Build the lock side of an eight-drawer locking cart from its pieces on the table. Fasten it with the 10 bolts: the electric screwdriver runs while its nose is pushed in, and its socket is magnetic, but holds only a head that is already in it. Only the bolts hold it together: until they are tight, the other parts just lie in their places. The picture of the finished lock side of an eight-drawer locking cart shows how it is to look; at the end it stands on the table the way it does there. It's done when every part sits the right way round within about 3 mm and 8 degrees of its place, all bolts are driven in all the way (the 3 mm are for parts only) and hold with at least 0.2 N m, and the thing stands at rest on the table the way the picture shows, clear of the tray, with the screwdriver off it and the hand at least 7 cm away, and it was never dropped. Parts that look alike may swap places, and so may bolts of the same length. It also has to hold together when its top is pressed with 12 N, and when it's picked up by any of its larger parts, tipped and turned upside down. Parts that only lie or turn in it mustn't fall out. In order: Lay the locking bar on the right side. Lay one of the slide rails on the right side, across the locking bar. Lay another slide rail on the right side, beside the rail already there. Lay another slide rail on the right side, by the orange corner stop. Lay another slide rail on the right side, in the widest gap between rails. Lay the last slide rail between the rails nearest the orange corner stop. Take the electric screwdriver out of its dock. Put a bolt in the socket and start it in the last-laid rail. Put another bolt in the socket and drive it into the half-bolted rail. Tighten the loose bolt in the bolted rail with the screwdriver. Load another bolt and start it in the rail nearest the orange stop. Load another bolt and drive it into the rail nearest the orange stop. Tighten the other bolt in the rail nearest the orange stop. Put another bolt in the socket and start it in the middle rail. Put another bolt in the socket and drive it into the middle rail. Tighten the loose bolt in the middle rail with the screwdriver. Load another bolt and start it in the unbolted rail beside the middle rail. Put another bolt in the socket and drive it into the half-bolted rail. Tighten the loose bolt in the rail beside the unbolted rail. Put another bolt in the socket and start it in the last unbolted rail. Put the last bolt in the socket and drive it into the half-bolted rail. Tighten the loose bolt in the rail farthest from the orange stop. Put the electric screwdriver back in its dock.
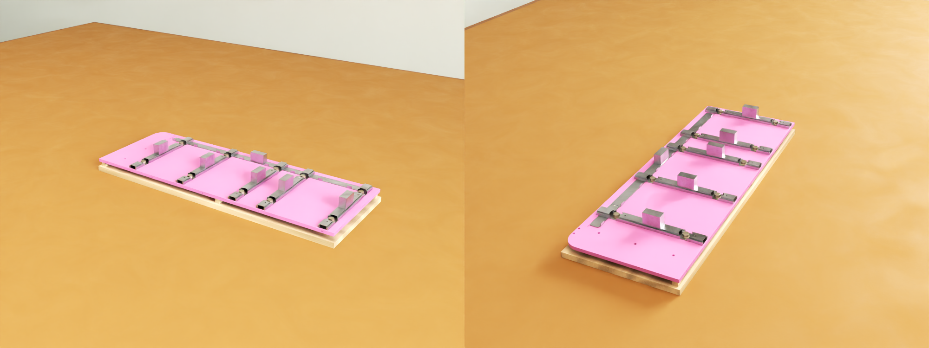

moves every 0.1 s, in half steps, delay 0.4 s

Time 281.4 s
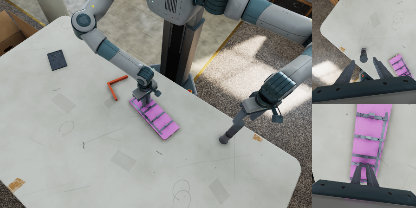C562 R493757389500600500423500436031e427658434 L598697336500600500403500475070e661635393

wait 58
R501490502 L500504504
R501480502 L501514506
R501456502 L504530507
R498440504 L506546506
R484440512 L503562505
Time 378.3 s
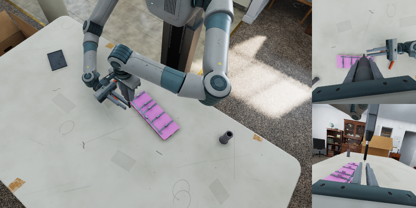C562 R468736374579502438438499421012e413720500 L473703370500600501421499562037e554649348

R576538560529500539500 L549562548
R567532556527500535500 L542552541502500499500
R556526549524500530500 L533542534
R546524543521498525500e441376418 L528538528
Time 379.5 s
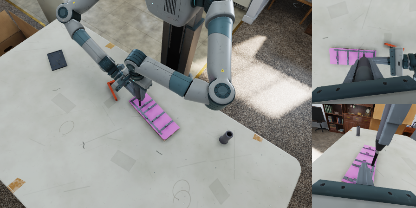C562 R489752391569549446439499421000e391689488 L485725383500600501421499562037e563663349

L501498502
R502498503 L501498502
hold
hold
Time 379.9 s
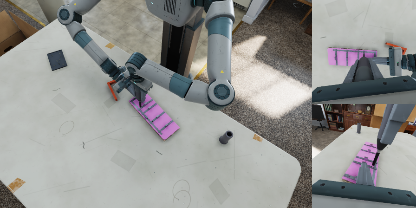C562 R489755391569549447439499421000e392690487 L486727383500600501421499562037e563664349

hold
hold
hold
hold
hold
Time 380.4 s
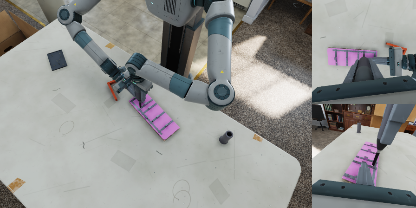C562 R489755391569550447439499421000e392690487 L486728383500600501421499562037e564664349

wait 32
R502500503 L501498502
R502504503 L501500502
R502508503 L501502502
R504508502 L501502502
R504508502 L501502502
R502510503 L501502502
R502512503 L501502502
L501502502
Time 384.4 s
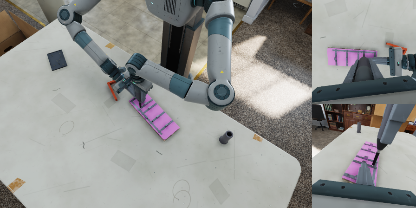C562 R489756391569550447439499421000e392690487 L486728382500600501421499562037e564664349

L501502502
R500510504 L501502502
R500508504 L501502502
L501502502
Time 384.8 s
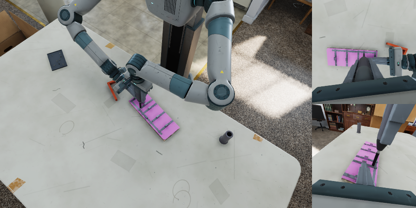C562 R490756391569548446439499421000e392690486 L486729383500600501421499562037e564665350

L501504502
L501504502
R500506504 L501504502
hold
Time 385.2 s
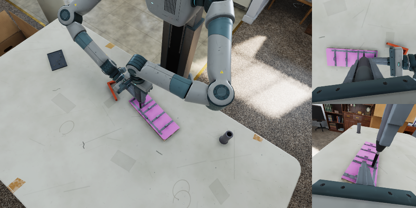C562 R490756391569548446439499421000e392690487 L486730383500600501421499562037e564666350

hold
hold
hold
hold
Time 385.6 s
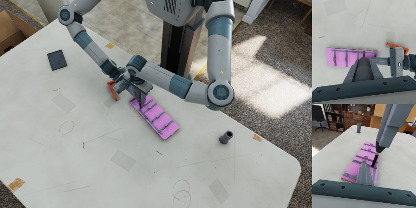C562 R490756391569548446439499421000e392690486 L486731383500600501421499562037e564666350

hold
hold
Re534586559 Le499520505
hold
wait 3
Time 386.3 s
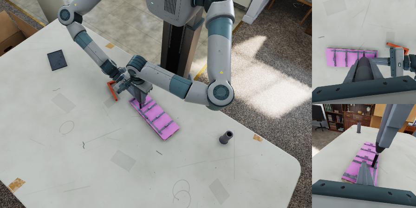C562 R490756391569549446439499421000e393692487 L486731383500600501421499562037e564666350

L500502500
hold
hold
hold
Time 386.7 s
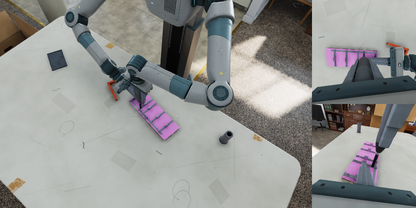C562 R489756391569549446439499421000e396701494 L486731383500600501421499562037e564668350

hold
hold
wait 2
L501504502
hold
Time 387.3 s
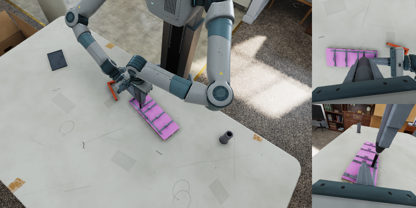C562 R489756391569549446439499421000e396701494 L486731383500600501421499562037e564668350

hold
hold
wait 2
L500504500
hold
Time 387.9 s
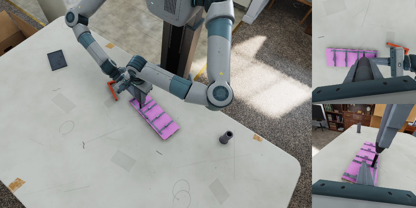C562 R489756391569549446439499421000e396701494 L486731383500600502421499562037e564668350

L501504502500500500500
hold
L502504503
hold
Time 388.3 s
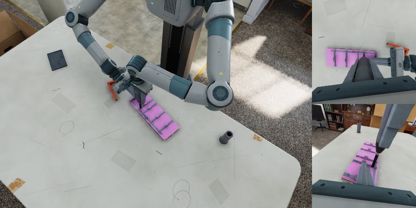C562 R489756391569549446439499421000e396701494 L486731383500600501421500562037e564668350

hold
L501504502
hold
L501504502
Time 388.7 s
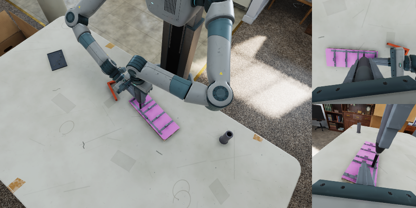C562 R489756391569549446439499421000e396701494 L486731383500600501421500562037e564668350

hold
hold
L501504502
hold
